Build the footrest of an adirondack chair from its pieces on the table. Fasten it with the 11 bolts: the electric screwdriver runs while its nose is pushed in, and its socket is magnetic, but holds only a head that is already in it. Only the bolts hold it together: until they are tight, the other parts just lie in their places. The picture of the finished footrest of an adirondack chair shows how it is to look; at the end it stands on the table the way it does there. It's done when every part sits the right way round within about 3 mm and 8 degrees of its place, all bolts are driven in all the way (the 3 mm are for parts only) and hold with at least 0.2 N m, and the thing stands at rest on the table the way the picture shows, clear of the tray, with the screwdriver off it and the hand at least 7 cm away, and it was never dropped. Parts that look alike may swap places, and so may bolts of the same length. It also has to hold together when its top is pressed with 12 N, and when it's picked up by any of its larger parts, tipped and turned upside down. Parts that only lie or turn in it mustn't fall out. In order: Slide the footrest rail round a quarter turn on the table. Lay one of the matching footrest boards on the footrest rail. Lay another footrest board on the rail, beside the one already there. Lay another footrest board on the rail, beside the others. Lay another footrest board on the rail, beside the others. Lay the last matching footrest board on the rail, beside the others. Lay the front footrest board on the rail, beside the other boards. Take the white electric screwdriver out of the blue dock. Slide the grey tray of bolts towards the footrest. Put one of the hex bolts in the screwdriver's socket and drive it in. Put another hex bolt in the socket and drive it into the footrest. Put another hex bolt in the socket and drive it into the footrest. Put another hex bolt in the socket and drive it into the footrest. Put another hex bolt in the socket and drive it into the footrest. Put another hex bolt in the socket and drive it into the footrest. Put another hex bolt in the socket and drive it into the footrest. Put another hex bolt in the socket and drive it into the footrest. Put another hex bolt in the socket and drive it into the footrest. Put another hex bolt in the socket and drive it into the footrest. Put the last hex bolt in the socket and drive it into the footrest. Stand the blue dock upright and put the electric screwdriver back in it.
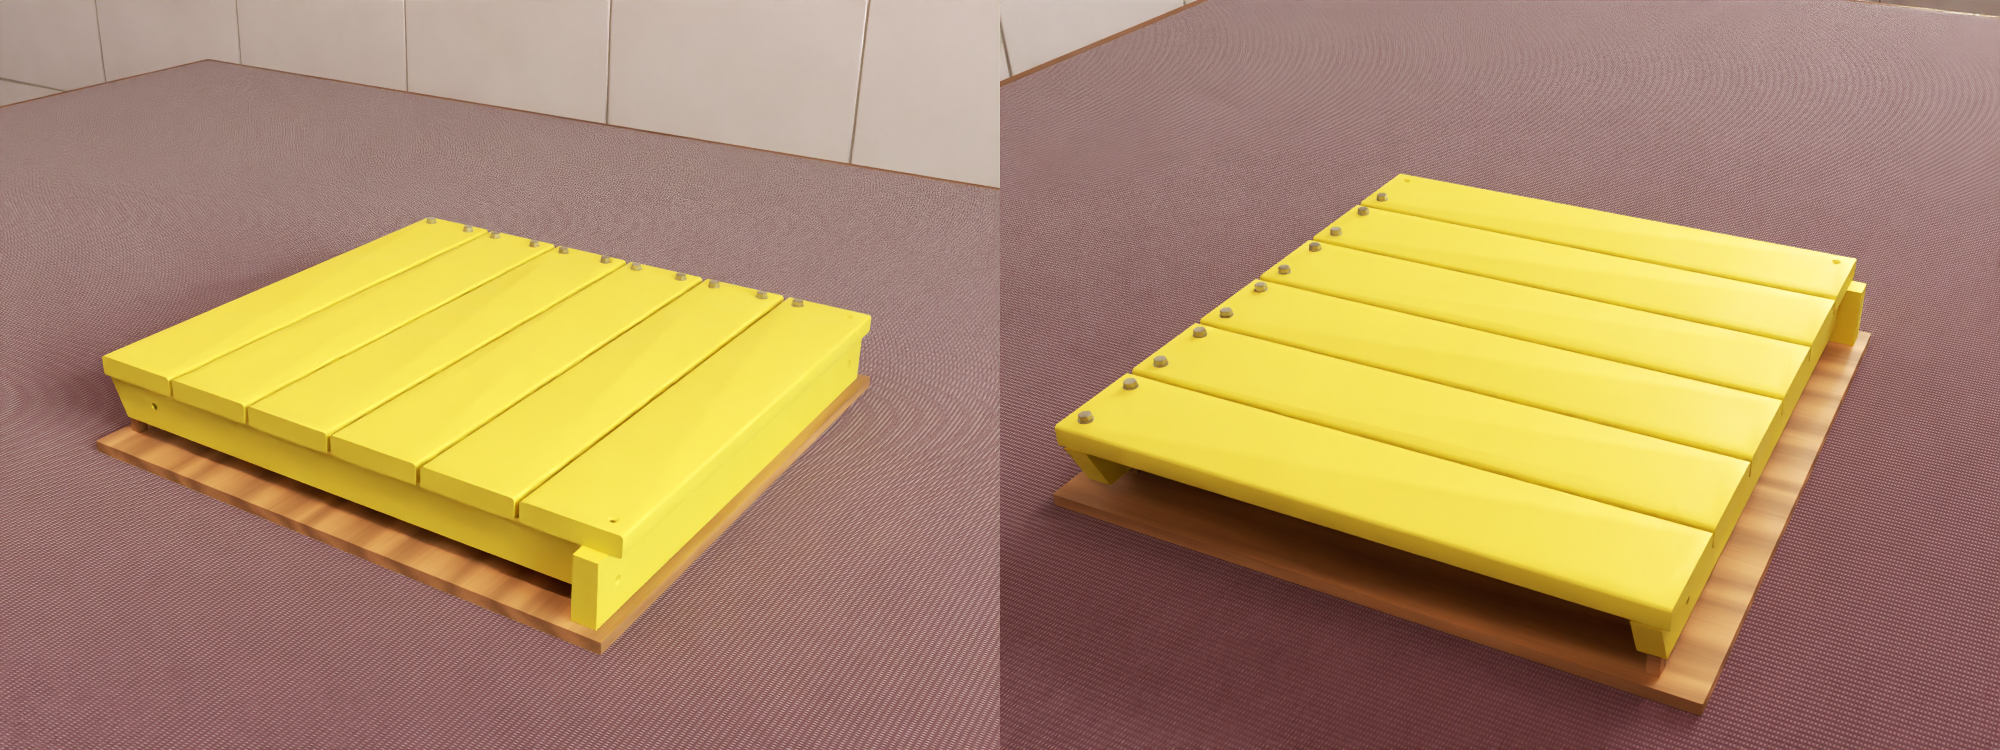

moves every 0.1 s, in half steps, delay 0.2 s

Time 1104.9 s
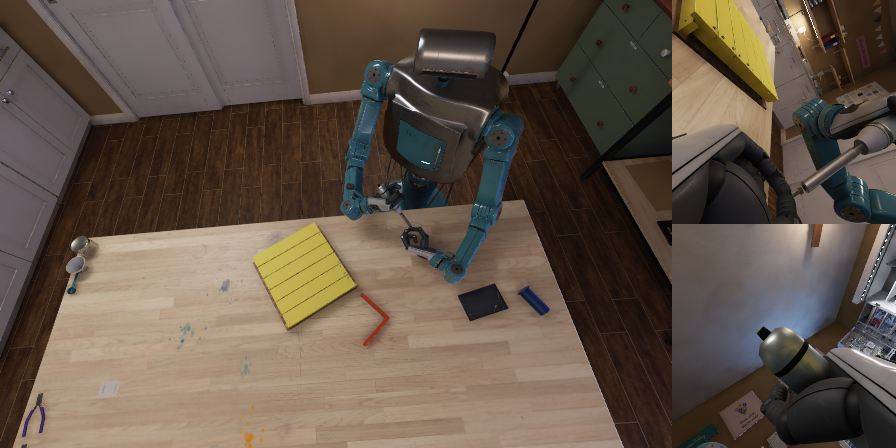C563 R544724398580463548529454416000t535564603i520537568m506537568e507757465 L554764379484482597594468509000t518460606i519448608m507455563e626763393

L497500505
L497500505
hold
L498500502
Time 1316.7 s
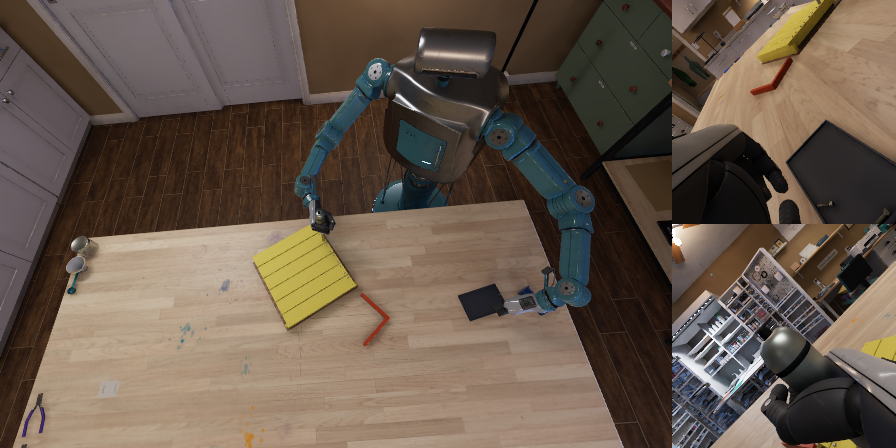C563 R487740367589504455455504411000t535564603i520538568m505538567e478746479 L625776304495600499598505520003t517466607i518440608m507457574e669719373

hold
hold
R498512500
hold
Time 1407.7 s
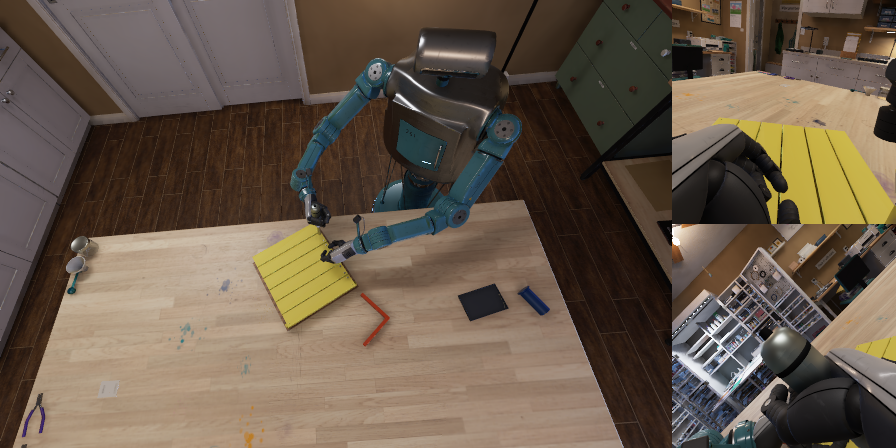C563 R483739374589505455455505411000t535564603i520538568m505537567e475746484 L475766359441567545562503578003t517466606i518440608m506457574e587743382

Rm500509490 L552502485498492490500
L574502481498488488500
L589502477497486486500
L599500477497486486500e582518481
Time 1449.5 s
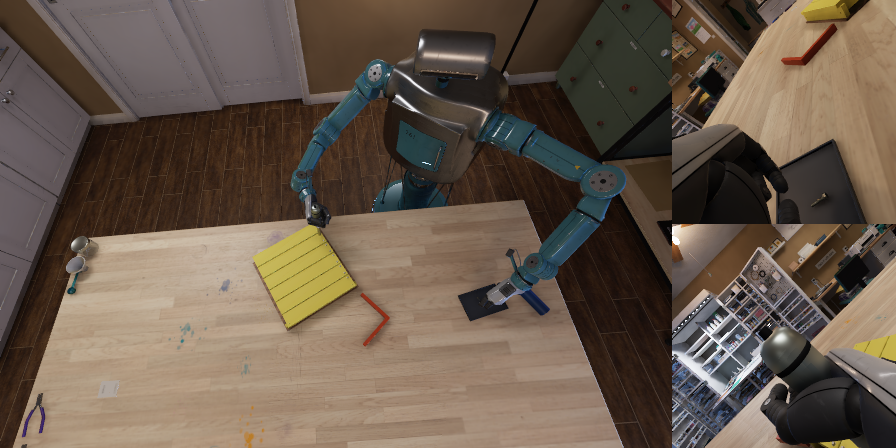C563 R483740374589505455455505411000t535564603i520538568m505537567e475747484 L617778312496600497577505563002t517466606i518440608m506457574e671686371

L509488496500492500500
hold
hold
hold
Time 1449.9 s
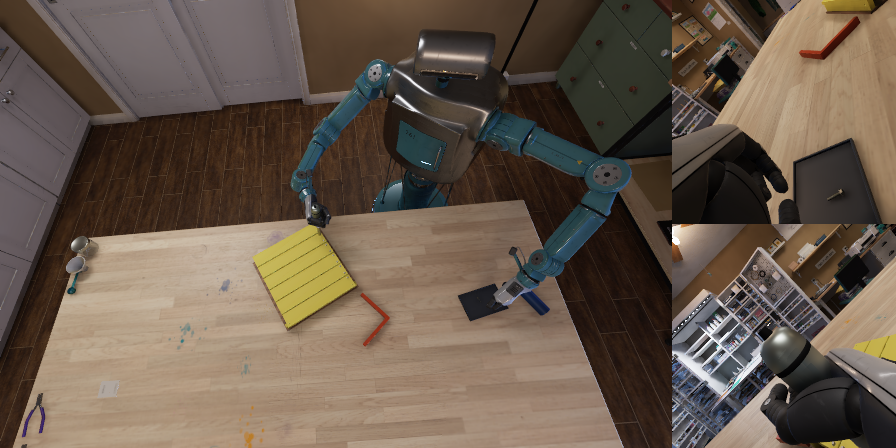C563 R483740374589505455455505411000t535564603i520538568m505537567e475747484 L618775311496600496574506567002t517466606i518440608m506457574e671682372

hold
hold
hold
Rm500509490
hold
hold
hold
hold
hold
hold
hold
hold
hold
hold
hold
hold
Rm501509490
hold
hold
hold
Rm500509490
hold
hold
Rm499509490
hold
hold
hold
hold
hold
hold
hold
hold
Rm500509490
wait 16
Rm501509490
L496506501500502500500
L493512504500504500500
Rm500509490 L485522505500508500500
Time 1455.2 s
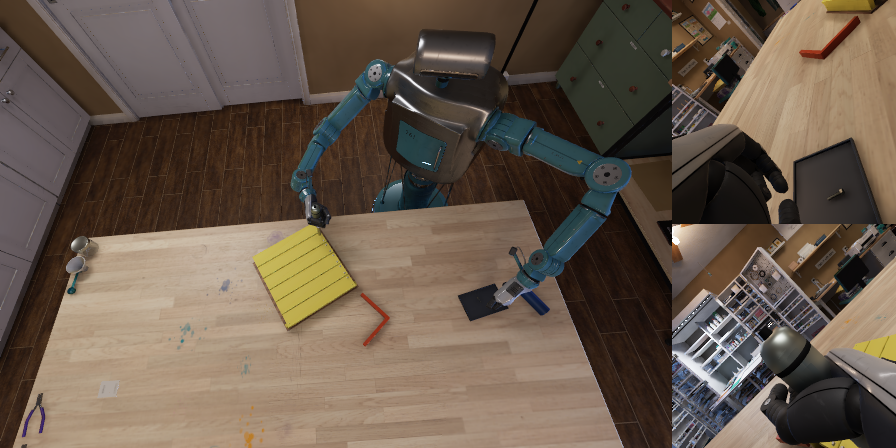C563 R483740374589505455454505411000t535564603i520538568m506537567e475747484 L618776311496600496574506567002t517466606i518440608m506457574e671682372

L478532504500512500500
L479540506500514500500
L483542506500512500500
L487536505500508500500
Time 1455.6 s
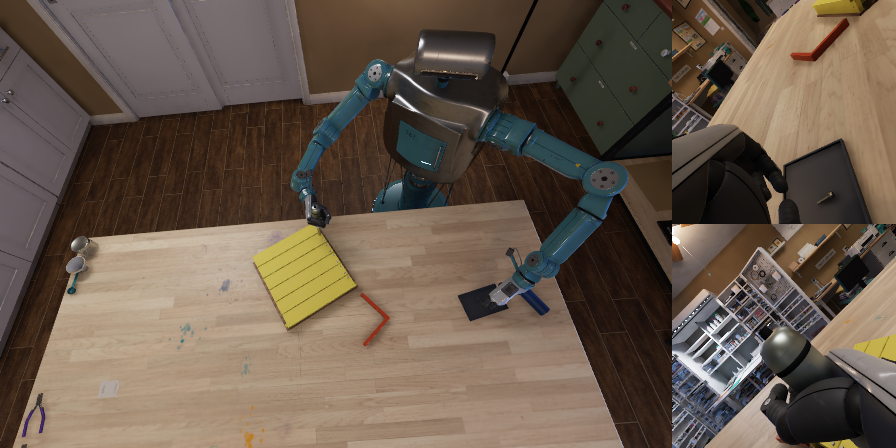C563 R483740374589505455455505411000t535564603i520538568m506537567e475747484 L615781312496600496579506562002t517466606i518440608m506457574e671689370

L492528502500504500500
Rm499509490 L496518501
L498512500
L500506498
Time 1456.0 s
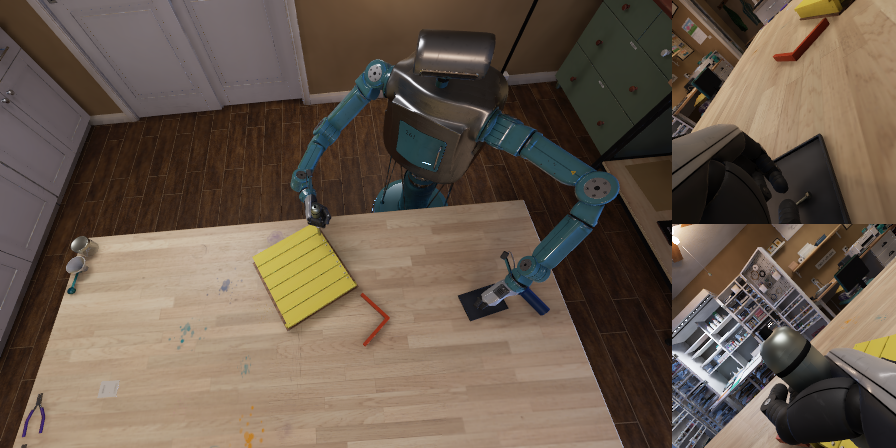C563 R483740374589505455455505411000t535564603i520538568m506537567e475747484 L613788313496600497582505558002t517466606i518440608m506457574e670694369

hold
hold
hold
hold
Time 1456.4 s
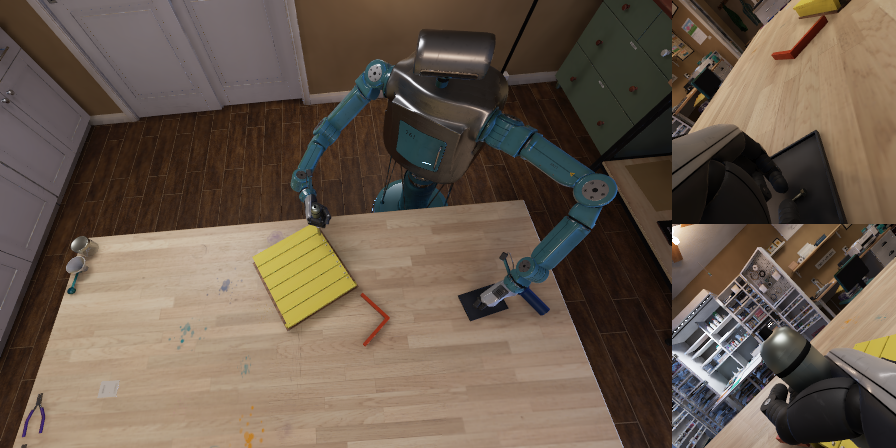C563 R483740374589505455454505411000t535564603i520538568m505537567e475747484 L613789313496600497582505558002t517466606i518440608m506457574e670695369

hold
Rm500509490
hold
L498502500
L498504500
L498508500
L500510500
L500510500
L498510498
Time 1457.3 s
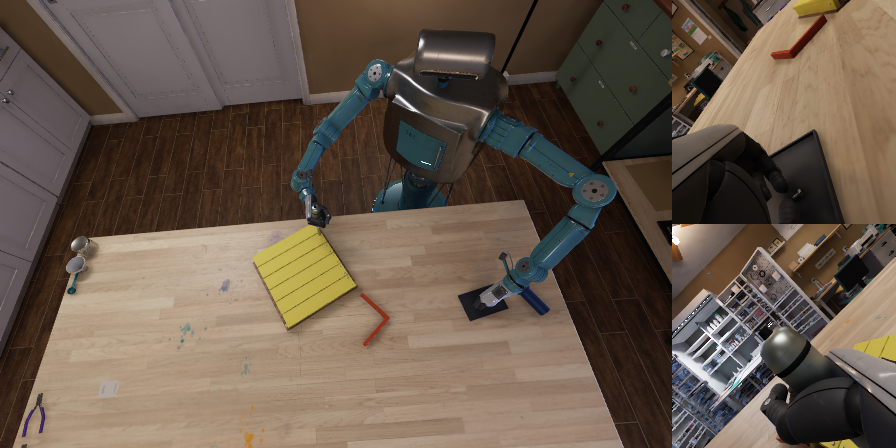C563 R483740374589505455454505411000t535564603i520538568m505537567e475747484 L613790314496600497582505558002t517466606i518440608m506457574e669696369

L498512498
L498514500
L500500500t500501501
Li499498501
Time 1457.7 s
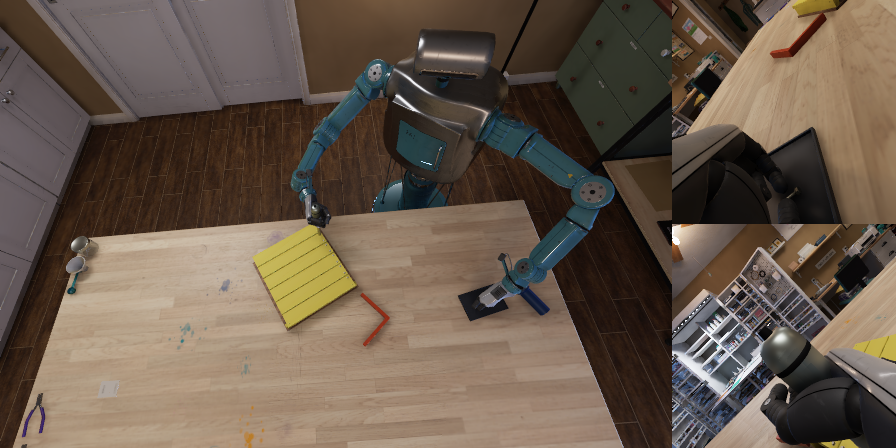C563 R483740374589505455455504411000t535564603i520538568m505537567e475747484 L612791313495600496581506558001t517465605i518441607m506457574e669697368

Lt500501502
Lt500501501i500499500
hold
hold
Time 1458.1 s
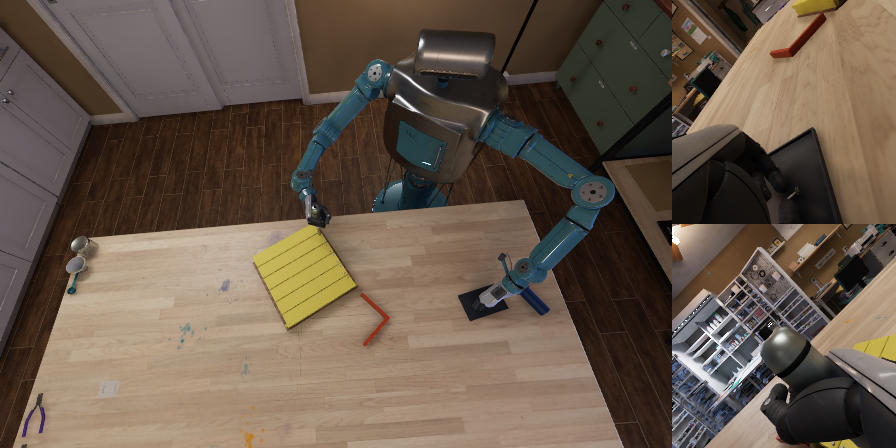C563 R483740374589505455454505411000t535564603i520538568m505537567e475747484 L613791313496600497582505558003t517466606i518439608m506457574e669696368

Rm501509490 Lt501501501
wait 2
Rm500509490 Lt500499501i500503500
Lt500500499i500502499
L500502500t500497498i500503498m500500498
Lt501496498i501504498m500500497
Lm500500497
Lm500500497
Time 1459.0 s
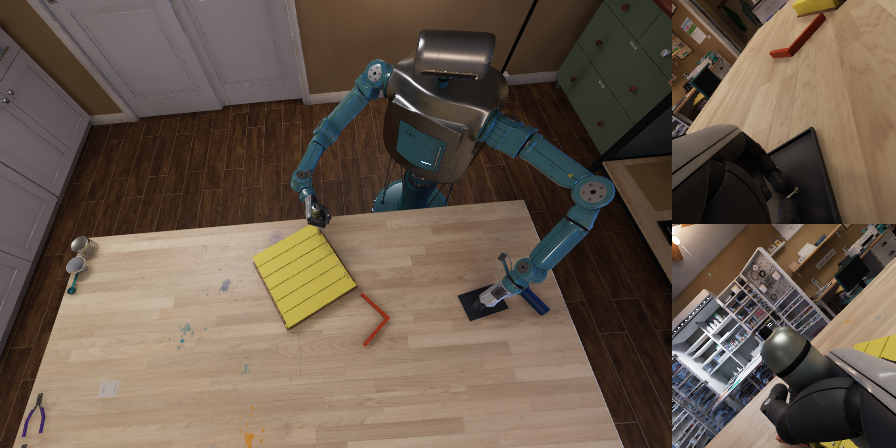C563 R483740374589505455455505411000t535564603i520538568m506537567e475747484 L613791313496600497582505558000t518464605i518442607m506457573e669696368

Rm499509490 Lt500498500i500502500m500500497
L500504500t500498500m500500497
L498508500t500498500i500502500m500500497
L500508498t499502502i499498502m500500503
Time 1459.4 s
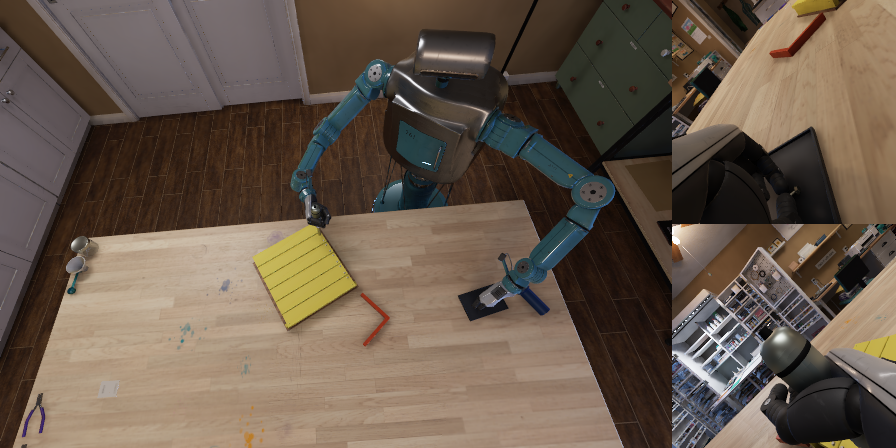C563 R483740374589505455455505411000t535564603i520538568m505537567e475747484 L613791313496600497582505558000t518461604i519445606m506457569e669697368

L500510500t499503502i499497502
Lt499503503i499496503
L502508500t499500502i499500502m500500504
R500514498 Lt499498502i500502502
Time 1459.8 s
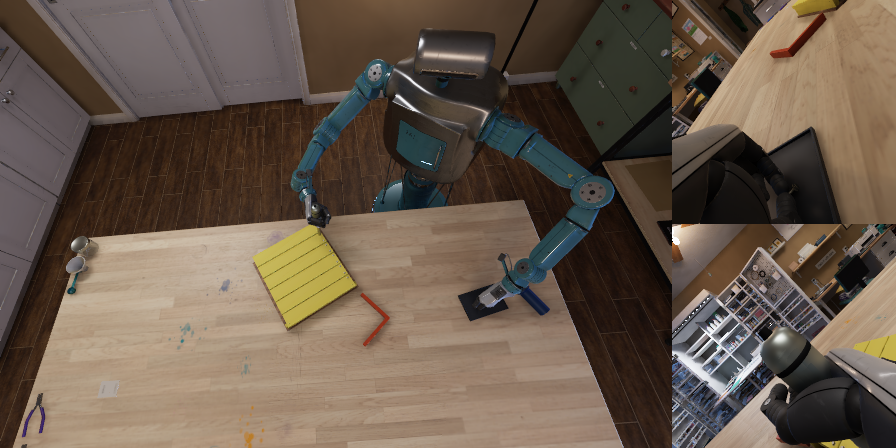C563 R483740374589505455455505411000t535564603i520538568m505537567e475747484 L612791313495600496582506558000t518461604i519446606m506457571e669697368

Rm500509490 L502506500i500503501
Lt500501500i500499500
Lt500499499i500501499m500499499
Lt501497498i501503498m500500497
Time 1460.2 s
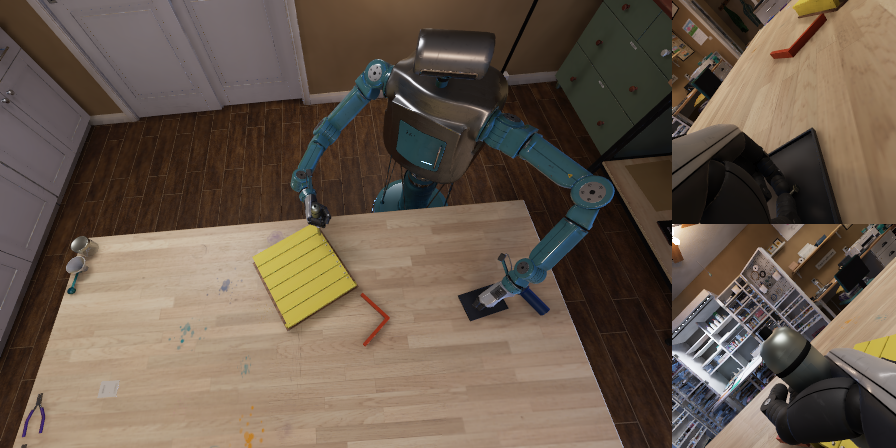C563 R483740374589505455455504411000t535564603i520538568m505537567e475747484 L612791313495600496581506558000t518460606i519447608m506457574e669697368

hold
R500512500 Lm500500497
Lm500500497
Lm500500497
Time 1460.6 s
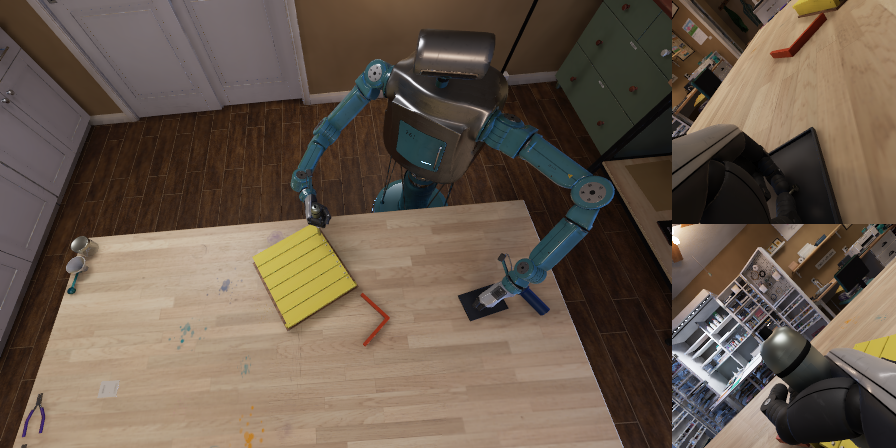C563 R483740374589505455454505411000t535564603i520538568m505537567e475747484 L612791313495600496581506558000t518460605i520446607m506457571e669697368

Lm500500497
Lm500500497
Lm500500497
Lm500500497e510518508
hold
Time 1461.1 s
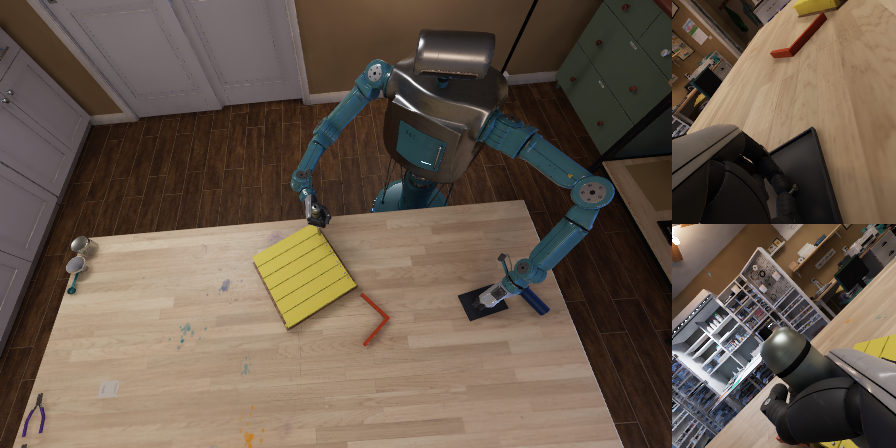C563 R483740374589505455455505411000t535564603i520538568m505537567e475747484 L612791313495600496581506558000t518460605i520446607m507457566e669697368

Lm500499498
Rm501509490
Lm500499499
hold
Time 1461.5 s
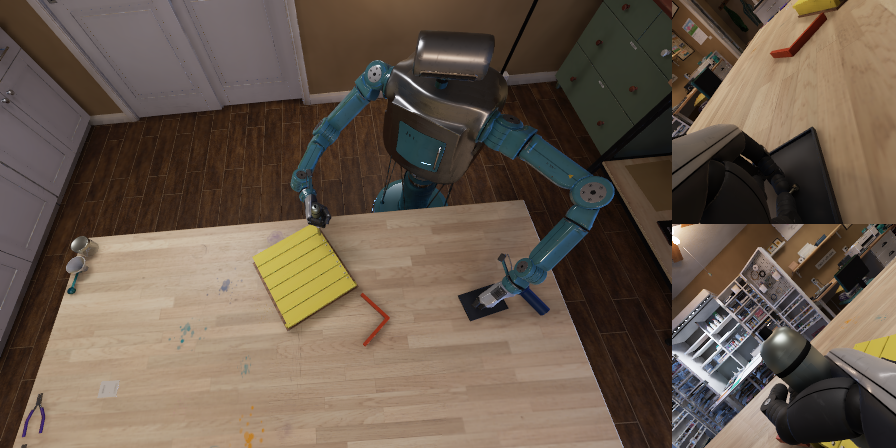C563 R483740374589505455455505411000t535564603i520538568m506537567e475747484 L612791313495600497581506558000t518460605i520446606m507456563e670699369

hold
Rm500509490
hold
hold
hold
Rm499509490
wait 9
Rm500509490
hold
hold
L500506502
Le495494497
Le491490494
Le491488494
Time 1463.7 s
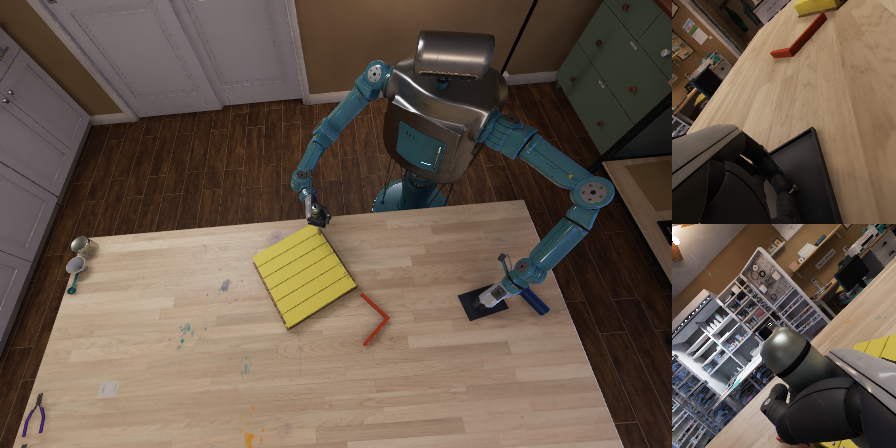C563 R483740374589505455455505411000t535564603i520538568m505537567e475747484 L612791313495600496581506558000t518460605i520446606m507455563e670699369

R500510500500500498500 L500504502
R500504500502500500500 L500500502
R500498500 L500494500
R498494500m501509490 L502486500
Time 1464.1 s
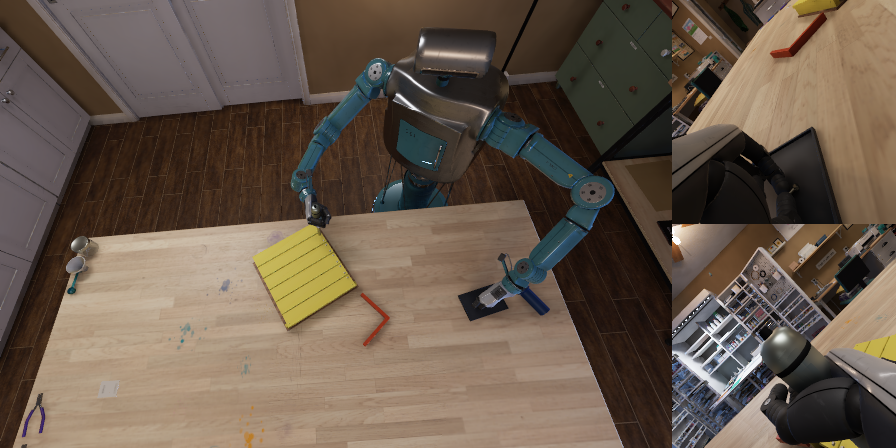C563 R483740374589506455455505411000t535564603i520538568m505537567e476746484 L612791313496600497582505558000t518460605i520447607m507455563e669697369

R498488500 L500474500502500500500
R500478500 L498462502502502502500i500503499e510478508
R504466501496498499500e490498500 L497454513509502502500
R513466505496494499500 L498454529517502505500t500497499e518480517
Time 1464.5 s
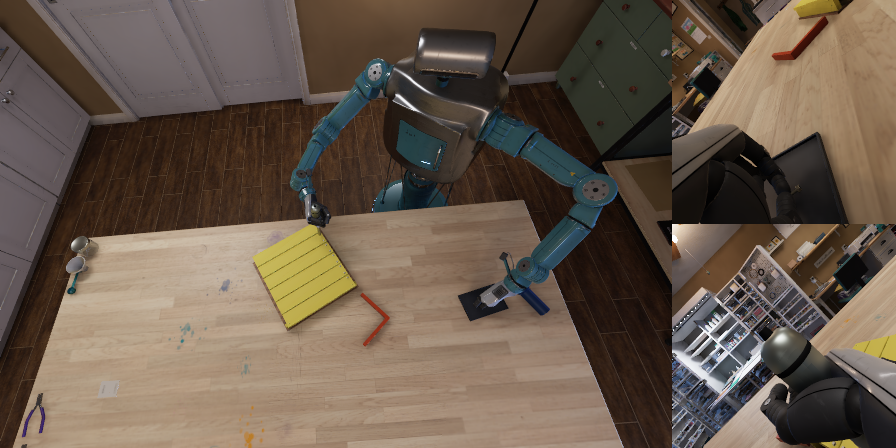C563 R483738373589505455455506411000t535564603i520538568m506537567e475745485 L612786313495600498582505557000t518460605i519447607m507455563e671694370

R522474510495490497500e496506501 L495458546530502506500
R534464517489484494500m500509490 L490454559539502508500e513482514
R550480522488478490500 L489474582551504512500i501504498
R558476523483474487500e520522490 L485476587558504514500t501496498
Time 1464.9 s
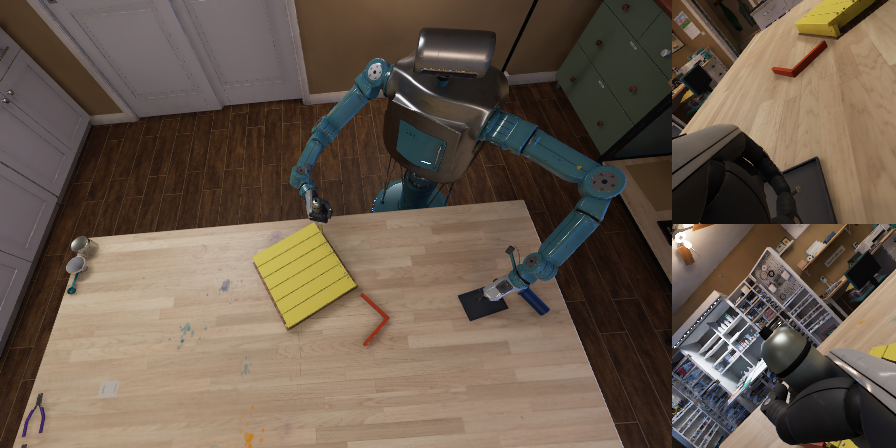C563 R487731376592500461461502408000t535564603i520538568m506537567e475746484 L611778323491598516582498557000t518460605i519447607m507455563e675692373

R565488525483472487500 L489492592562504514500
R565486525483470487500 L485492587560504514500t500496498e518568517
R565484525483470487500 L481492584556504513500e523614532
R567484527483470485500 L469494578553504511500e506626529
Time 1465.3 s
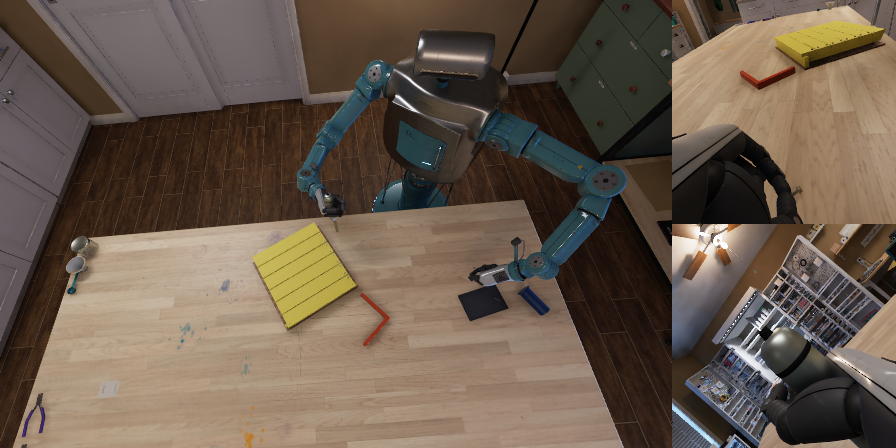C563 R500727382597487481480494402000t535564603i520538568m506537567e480751482 L608774342483582555585484550000t518460605i519447607m507455563e677698375

R567486527483470485500m499509490 L455496571553504511500
R567486529481468486500 L435492561551506512500
R569490528481468486500 L424496555551506510500
R571486526481468486500 L413492545549506510500
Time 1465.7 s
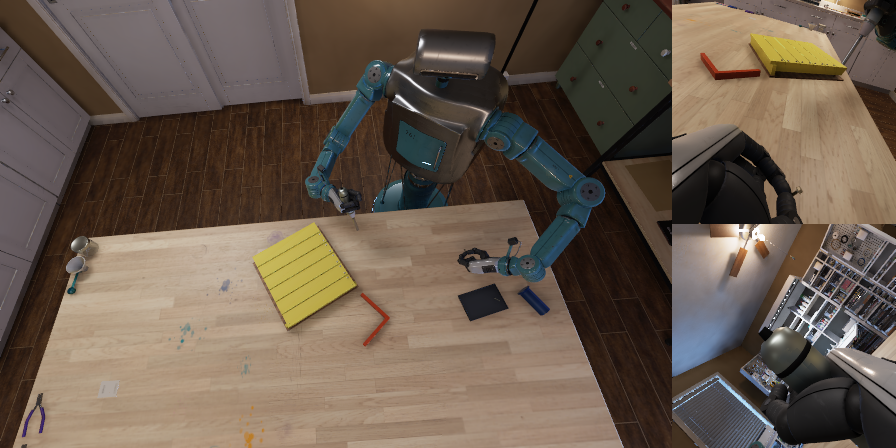C563 R514723389597475504500482402000t535564603i520538568m505537567e488755478 L598771358480554582588474539000t518460606i519447607m507455563e675721379

R571484526481468486500 L408492540547504511500
R571484526481470488500 L406492540547504509500
R568486525483472487500m501509490 L404494540547504509500
R561490518485474489500 L408492540545504509500
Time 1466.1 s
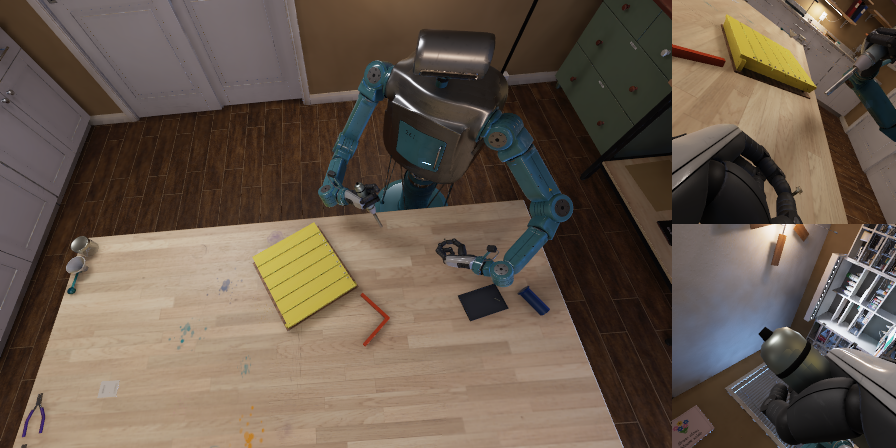C563 R529720395590467529518467407000t535564603i520538568m505537567e497758472 L579769368481521596591468525000t518460605i519447607m507455563e661739377

R553498511486480491500e529500473 L414492538541504510500
R544506505491486494500 L427496534534502507500
R535512501493490497500 L440498527527502504500
R524516497 L461498518519500504500
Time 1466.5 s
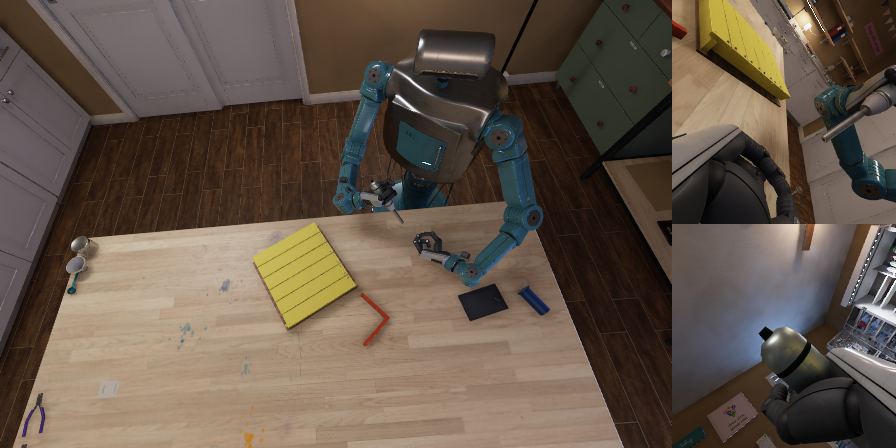C563 R540720399581464545529457414000t535564603i520538568m506537567e504758467 L562766376484490598594468512000t518460605i519447607m507455563e645750378

R516514497 L476498513511500504500
R507512496498500502500 L491500506504500501500
R504506497e493496497
R502502498 L500500500
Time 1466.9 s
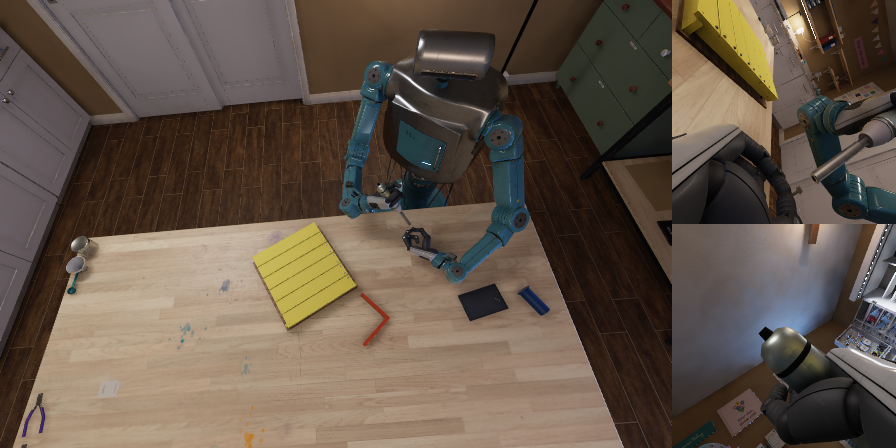C563 R544723398580464548531456416000t535564603i520538568m506537567e506758465 L556765379485480597595469509000t518460605i519447607m507455563e639753380

hold
hold
hold
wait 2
Rm500509490
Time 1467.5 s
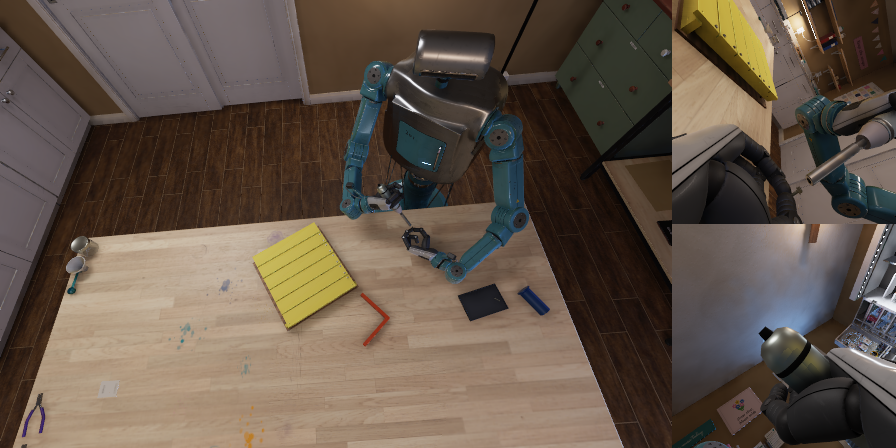C563 R544723398580464548531456416000t535564603i520538568m506537567e506758465 L556765379485481597595469509000t518460605i519447607m507455563e640753380

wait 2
Ri502507490 Le492512512
Lt501496499e483524526
Le478530531
Le474530532
Le472528532
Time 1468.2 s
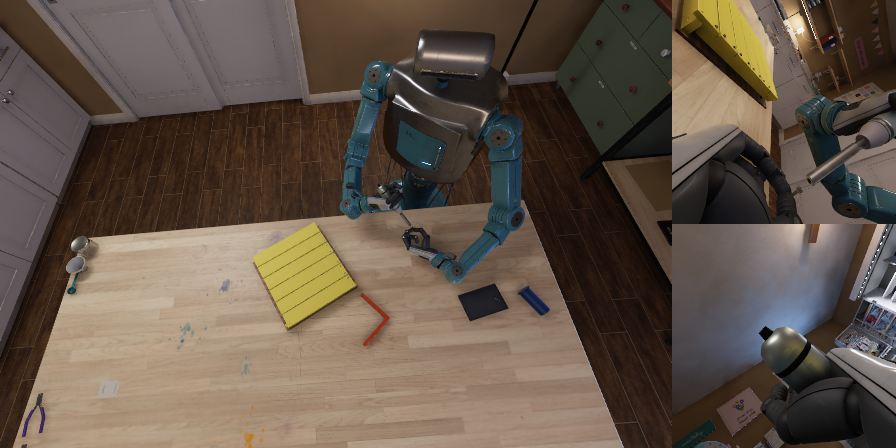C563 R544723398580464548531456416000t535564603i521538568m506537567e506758465 L556765379485481597595469509000t518459606i519447608m507455563e637757384

Le471524528
Ri501507490
Rm499509490 L500500500
hold
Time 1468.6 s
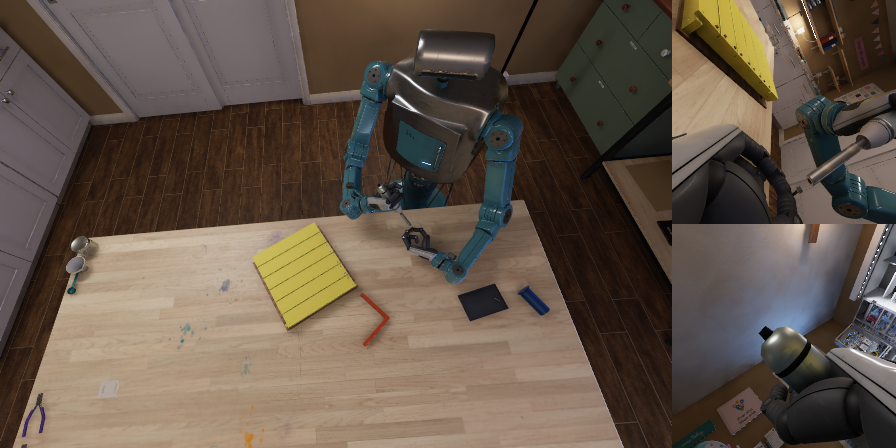C563 R544723398580464548531456416000t535564603i520538568m506537567e506758465 L556765379484481597595469509000t518459606i519447608m507455563e632762389

Ri500508490
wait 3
Rm501509490
hold
Ri502507490
hold
hold
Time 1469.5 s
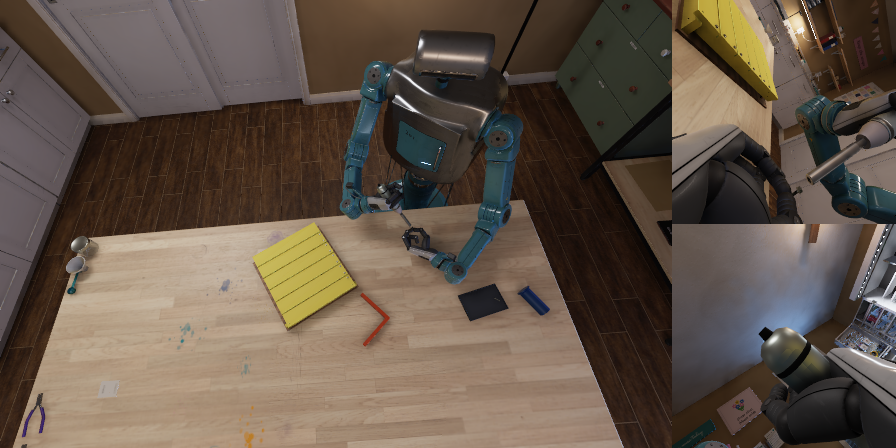C563 R544723398580464548531456416000t535564603i520538568m505537567e506758465 L556765379485481597595469509000t518459606i519447608m507455563e632762389

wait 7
Ri501507490
hold
hold
hold
Ri500508490
hold
hold
hold
hold
Rm500509490
Ri501507490
Lt501497498
hold
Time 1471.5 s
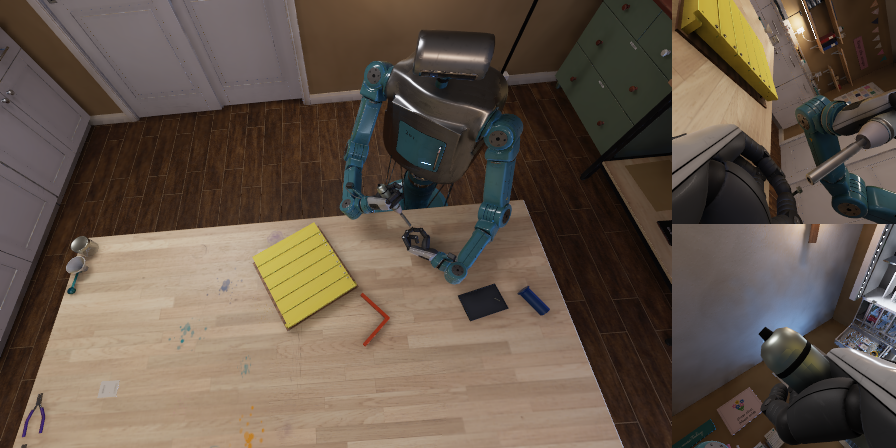C563 R544723398580464548531456416000t535564603i519538568m505537567e506758465 L556765379485481597595469509000t518459606i519447608m507455563e632762389

Ri502507490
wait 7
Ri501507490
hold
hold
hold
hold
hold
Ri500507490
hold
hold
hold
hold
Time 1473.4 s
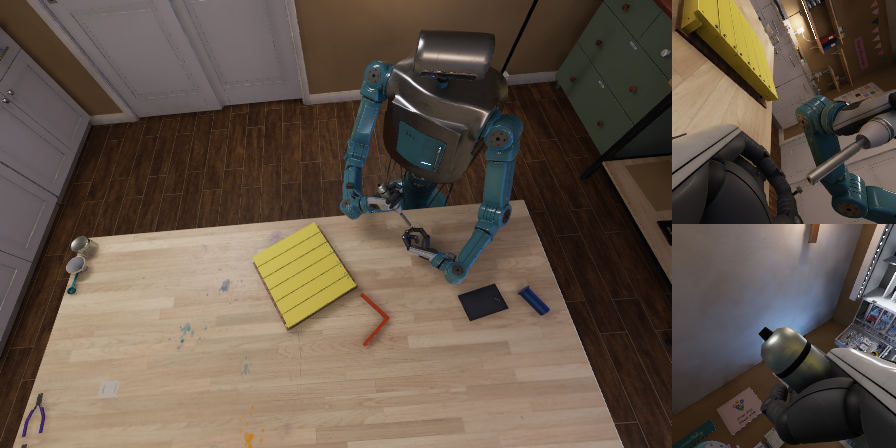C563 R544723398580464548531456416000t535564603i520538568m505537567e506758465 L556765379485481597595469509000t519460606i519447608m507455563e632762389

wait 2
Ri501507490 L498498500t500496498i500505497
L495498503
L493496504500500498500t500495498
L493492504
L496490501i501506496
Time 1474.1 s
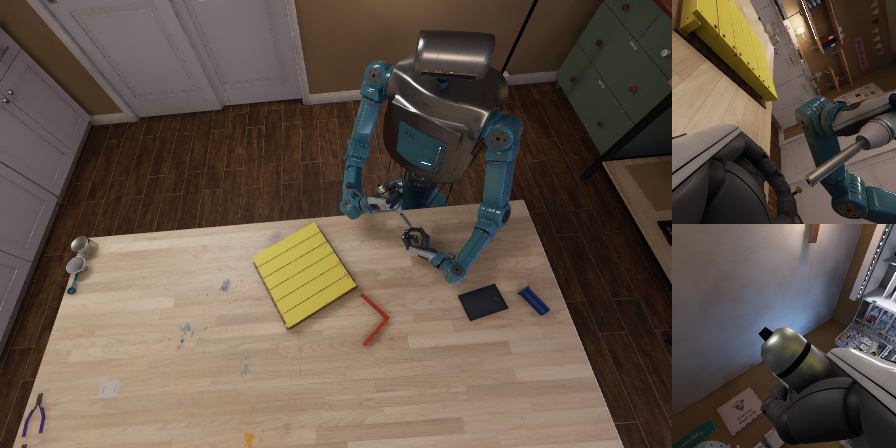C563 R544723398580464548531456416000t535564603i520538568m505537567e506758465 L555765379485481597595469509000t518459606i519447608m507455563e632762389

Ri502507490 L498492500
hold
L498498502
L496500503
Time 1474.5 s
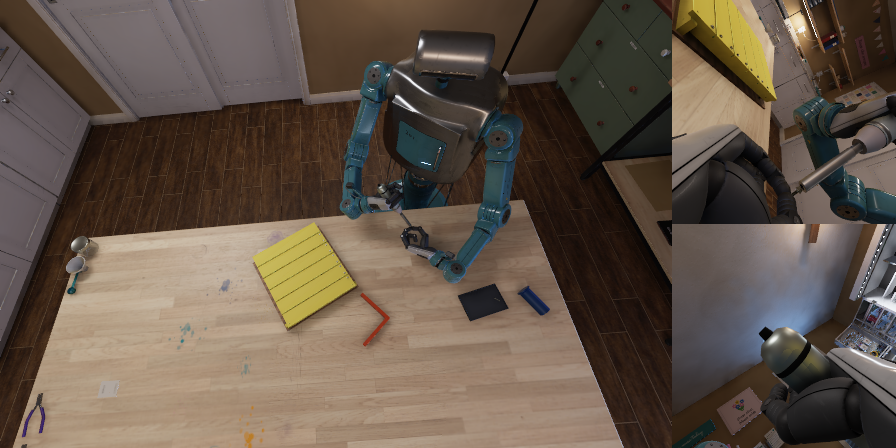C563 R544723398580464548531456416000t535564603i520538568m505537567e506758465 L554763379485481597594468509000t518459606i519447608m507455563e632761389

L496500503
L496500503
Rm499509490 L497500505
Ri501507490 L497500505
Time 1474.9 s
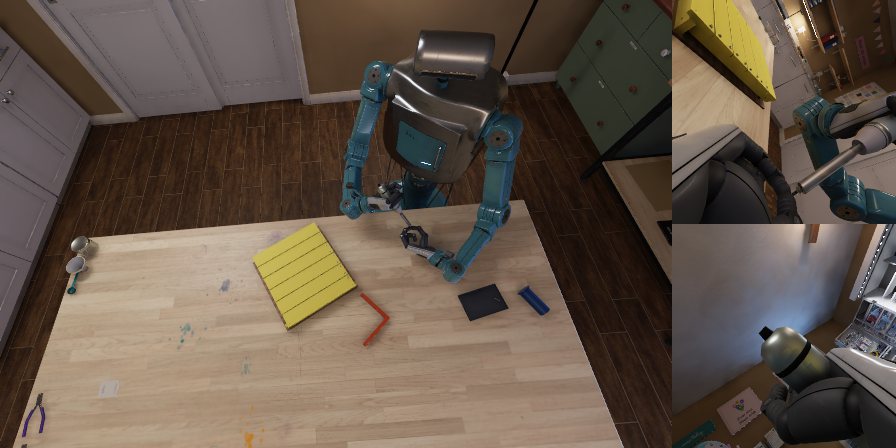C563 R544723398580464548531456416000t535564603i520538568m506537567e505758465 L553763380485481597594468509000t518459606i519447608m507455563e631762389

hold
L500498500495502495500
Rm500509490 L502496498483506485500
L503494495473510477500
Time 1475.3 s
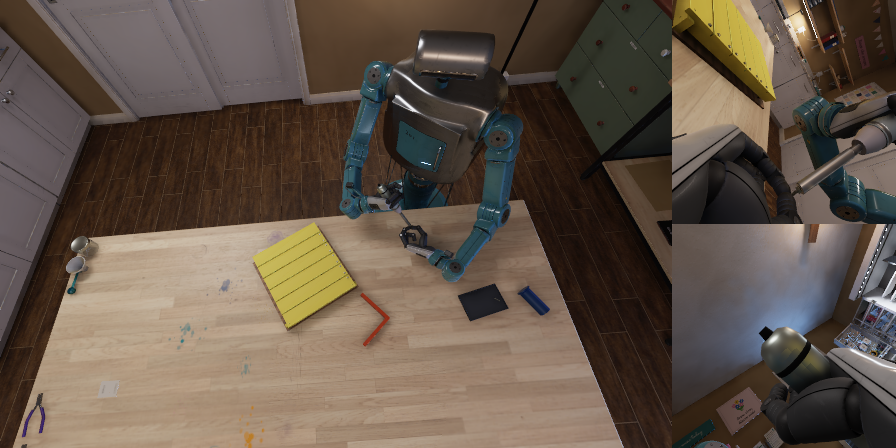C563 R544723398580464548531456416000t535564603i520538568m505537567e505758465 L553763380485482597594467509000t518459606i519447608m507455563e631762389

L505494495470512472500
Ri500507490 L503494495470512472500
L503492495470510472500
L504494497471500479500
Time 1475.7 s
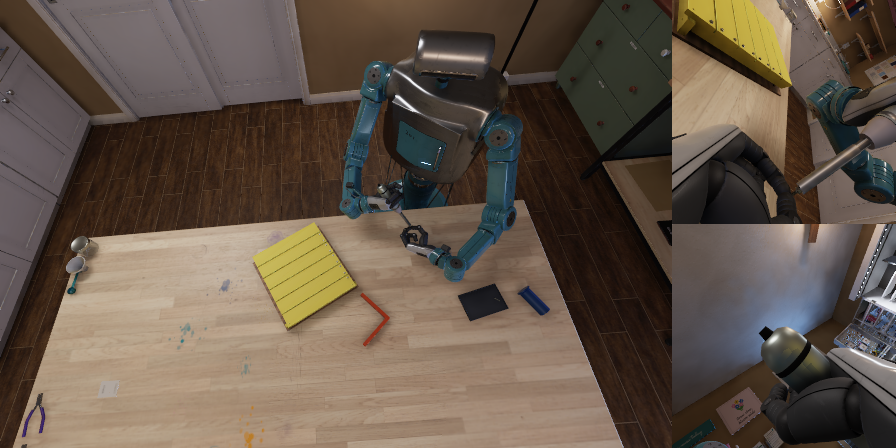C563 R544723398580464548531456416000t535564603i520538568m505537567e505758465 L554763379491505600587452510000t518459606i519447608m507455563e633756382

L502496500474484495500
R502500502 L502496502477474507500
Rm501509490 L503496504478470511500t501498499i501504497m500500501
L502498502478468513500m500500502
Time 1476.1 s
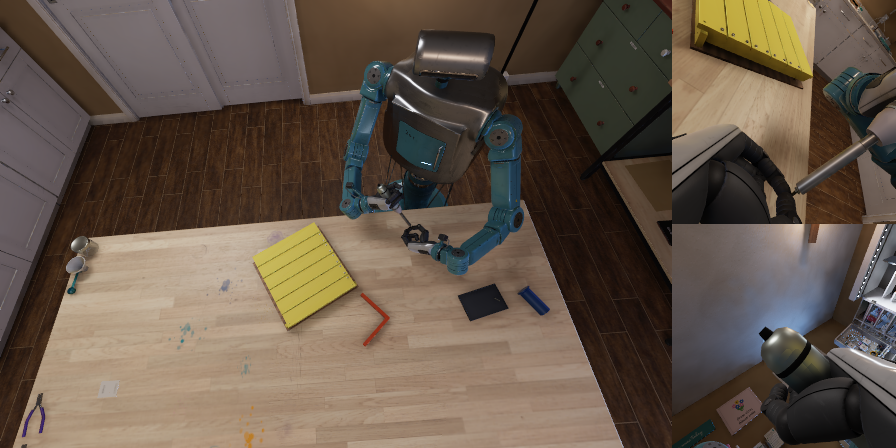C563 R544723398580464548531456416000t535564603i520538568m505537567e505758465 L554763379484524596582450526000t518459606i519447608m507455563e640754381

Ri501507490 L500498502478468513500m500500503e549514547
L502498502478468513500
L503498504478468513500t500496498i501505497m500500501
L503500504478468511500m500500499
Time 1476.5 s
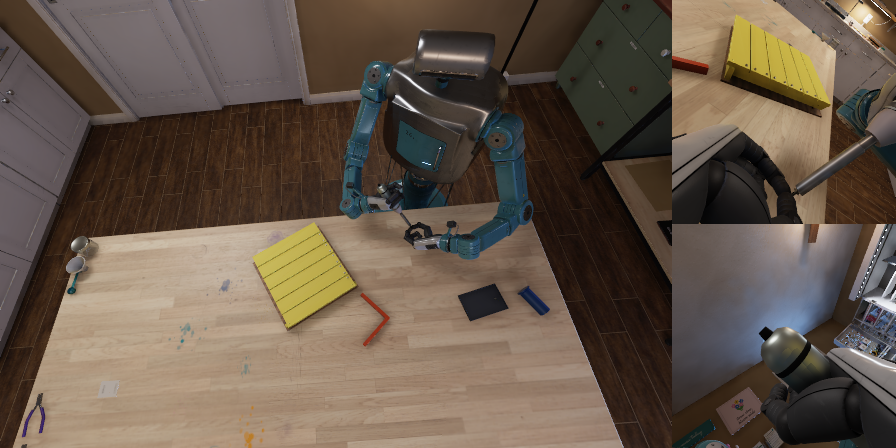C563 R544723398580465548531456416000t535564603i520538568m506537567e506758465 L554763378460536584577463552000t518460606i519447608m507455565e650757390

L503500504478468511500i501506496
R500498500 L501498504478468513500m500500498
L501498504480468512500
Ri502507490m500509490 L501500504480468512500
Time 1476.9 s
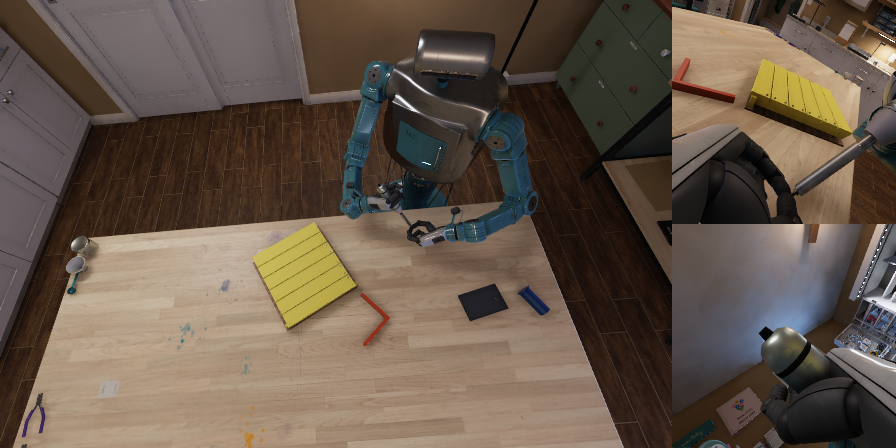C563 R544723398580464548531456416000t535564603i520538568m506537567e506758465 L553763378439545566564480574000t518459606i519447608m507455564e658759402

L501500504478468511500e501524584
L501500504478470511500
L500500502478470513500m500499499
L502500502478468511500
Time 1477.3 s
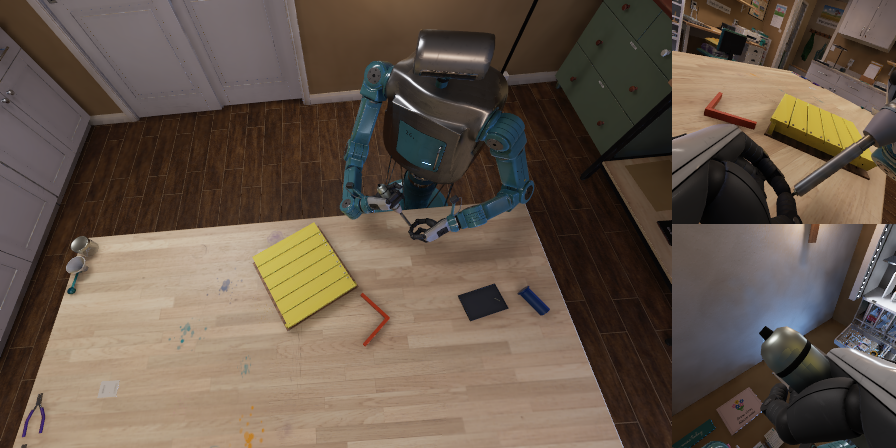C563 R544723398580464548531456416000t535564603i520538568m506537567e506758465 L553763378423547542547497588000t518460606i519447608m507455563e659763419

R500498500498500500500i501507490 L503500504478468511500
L501500504484474510500t501495498
Rm499509490
hold
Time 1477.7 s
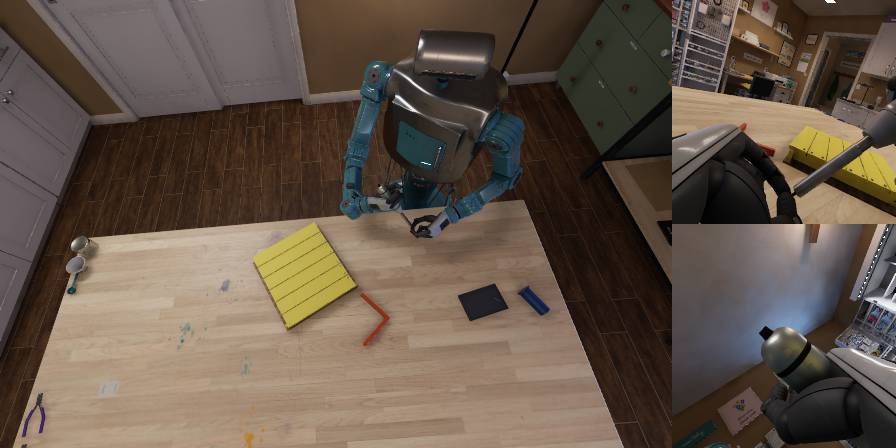C563 R544723398580464548531456416000t535564603i520538568m506537567e506758465 L553763377412545518526514595000t518460606i519447608m507454563e654766438

L500500500500500500500
L500500500
Ri500507490
Rm500509490
hold
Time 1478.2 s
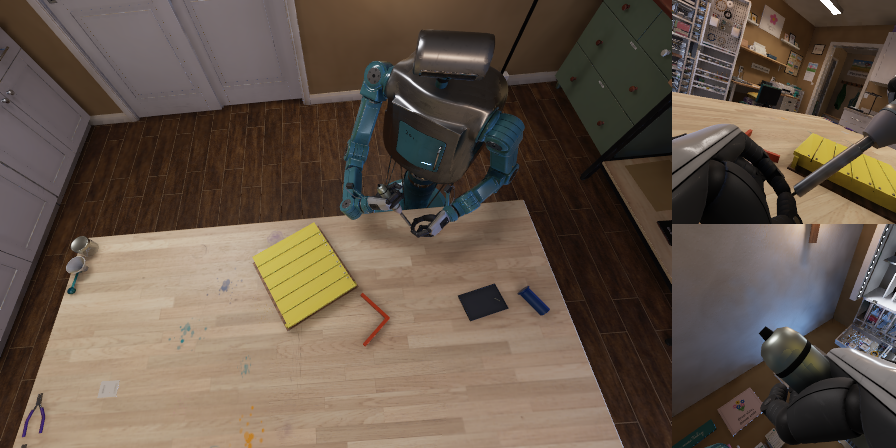C563 R544723398580464548531456416000t535564603i520538568m505537567e506758465 L553763377412545516525515596000t518459606i519447608m507454563e653766440

hold
Lt500496498i501505497
Lt500497498
Ri501507490m501509490 L500504500i501504497
L504506499t500497499
